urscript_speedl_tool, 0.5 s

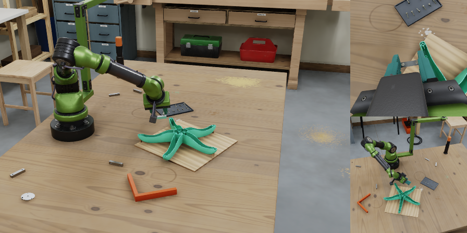R -67 712 1523, 5 74 67, 100 -9 3, 38. Camera 809, 0 44 90, 100 1 0

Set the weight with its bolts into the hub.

speedl(in_tool([-0.149, -0.044, -0.091, -0.14, -0.01, 0.08]), a=5)
rq_move(160)
